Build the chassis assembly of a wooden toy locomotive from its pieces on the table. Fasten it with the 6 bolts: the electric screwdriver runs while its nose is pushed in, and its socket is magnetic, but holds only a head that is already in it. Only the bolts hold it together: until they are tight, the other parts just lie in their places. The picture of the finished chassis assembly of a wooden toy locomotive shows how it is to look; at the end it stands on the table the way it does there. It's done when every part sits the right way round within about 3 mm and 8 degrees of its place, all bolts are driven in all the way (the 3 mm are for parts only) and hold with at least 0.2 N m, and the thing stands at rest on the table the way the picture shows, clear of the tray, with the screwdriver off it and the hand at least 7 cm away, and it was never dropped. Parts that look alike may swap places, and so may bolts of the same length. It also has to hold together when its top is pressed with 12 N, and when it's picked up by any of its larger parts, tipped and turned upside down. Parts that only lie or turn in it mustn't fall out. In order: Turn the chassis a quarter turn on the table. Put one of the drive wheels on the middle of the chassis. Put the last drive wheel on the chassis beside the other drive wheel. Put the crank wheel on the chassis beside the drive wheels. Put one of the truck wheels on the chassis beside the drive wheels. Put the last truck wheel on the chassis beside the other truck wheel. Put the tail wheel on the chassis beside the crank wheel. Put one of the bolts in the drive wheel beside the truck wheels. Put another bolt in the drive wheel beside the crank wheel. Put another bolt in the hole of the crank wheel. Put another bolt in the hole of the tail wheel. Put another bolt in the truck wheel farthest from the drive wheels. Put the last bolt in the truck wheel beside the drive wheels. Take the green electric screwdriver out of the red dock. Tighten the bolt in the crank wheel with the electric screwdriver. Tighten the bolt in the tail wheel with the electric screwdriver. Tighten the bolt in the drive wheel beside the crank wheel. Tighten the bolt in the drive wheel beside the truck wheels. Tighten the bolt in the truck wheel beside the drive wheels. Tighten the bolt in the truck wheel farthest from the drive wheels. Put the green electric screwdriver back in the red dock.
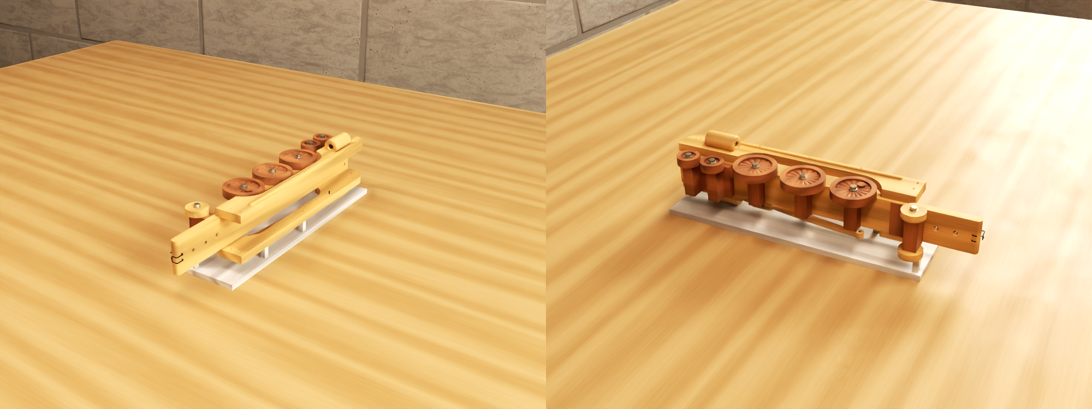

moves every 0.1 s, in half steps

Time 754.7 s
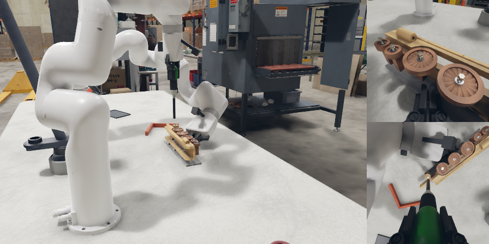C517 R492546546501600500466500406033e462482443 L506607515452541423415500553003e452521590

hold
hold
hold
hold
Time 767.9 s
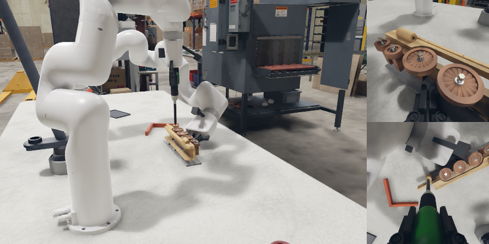C517 R492552546501600500486500401033e463482444 L506607515452541423415500553003e452521590

hold
hold
hold
hold
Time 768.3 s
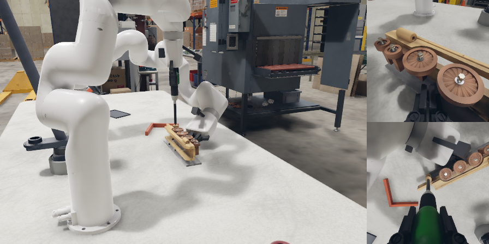C517 R492552546501600500486500401033e463482444 L506607515452541423415500553003e452521590

hold
R500506500
R500508500
hold
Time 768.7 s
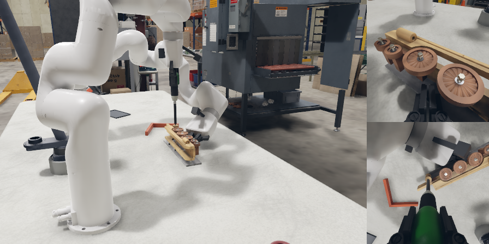C517 R492552546501600500486500401033e463482444 L506607515452541423415500553003e452521590

R500508500
R500510500
R500512500
hold
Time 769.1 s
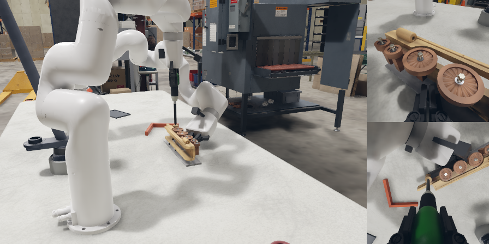C517 R492553546501600500486500401033e463482444 L506607515452541423415500553003e452521590

hold
R500512500500500500500
hold
R500512497
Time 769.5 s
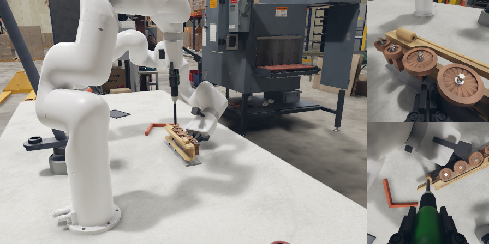C517 R492553546501600500486500401033e463482444 L506607515452541423415500553003e452521590

hold
R500512497497500500500
hold
hold
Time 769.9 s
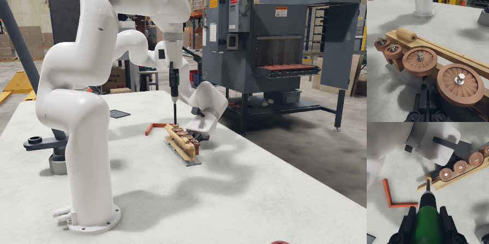C517 R492553546501600500486500401033e463482444 L506607515452541423415500553003e452521590

R500512497
hold
R500514497
hold
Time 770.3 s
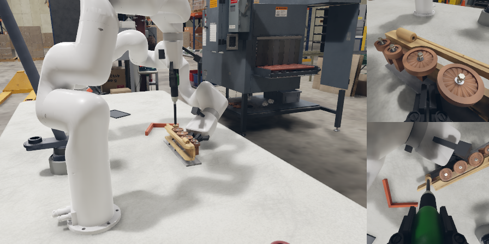C517 R492553546501600499486500401033e463483444 L506607515452541423415500553003e452521590

hold
R500514497
hold
hold
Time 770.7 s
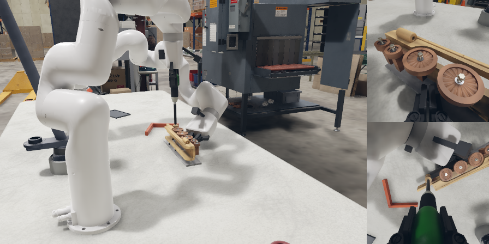C517 R492553546501600499486500401033e463483444 L506607515452541423415500553003e452521590

hold
R500514497
hold
hold
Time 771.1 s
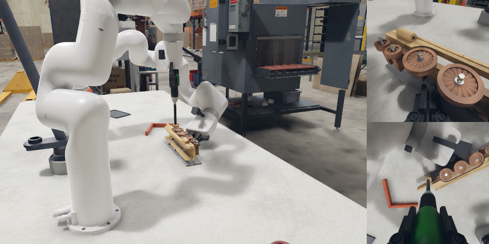C517 R492553546501600499486499401033e463483444 L506607515452541423415500553003e452521590

hold
hold
R500514497
hold
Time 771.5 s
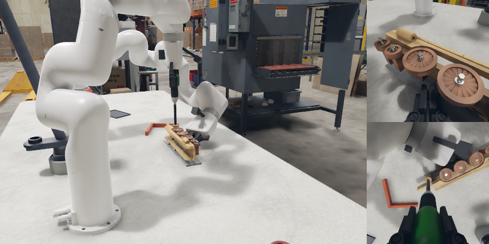C517 R492554546501600499486499401033e463483444 L506607515452541423415500553003e452521590

hold
hold
hold
R500514497
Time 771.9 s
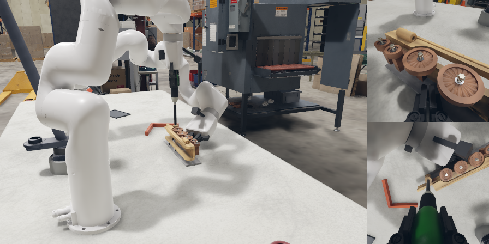C517 R492554546501600499486499401033e463483444 L506607515452541423415500553003e452521590

hold
hold
hold
hold
